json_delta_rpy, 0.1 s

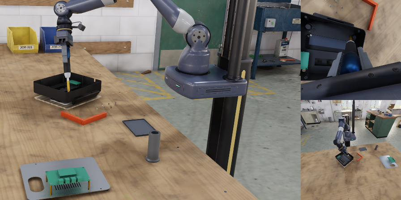R 631 -107 184, 3 42 -91, 42 82 39, 35. Base. Camera 1029 1664 664, -39 -86 -33, -92 39 8

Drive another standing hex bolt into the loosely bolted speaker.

{"arm": {"position": {"x": 0.7, "y": 0.2, "z": 4.5}, "grip": 0.00}}
